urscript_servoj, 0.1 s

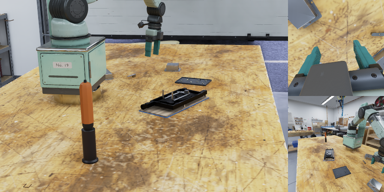R joints -56 62 14 76 -11 49 88, 236 482 94, -10 -6 -99, -29 -95 8, 80. Camera 637 -1728 570, -19 94 -30, 98 19 -2
servoj([-0.9719, 1.0738, 0.2427, 1.3300, -0.1992, 0.8621, 1.5332])
rq_move(39)

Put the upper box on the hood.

servoj([-0.9213, 1.1615, 0.2862, 1.1525, -0.2970, 0.9175, 1.3719])
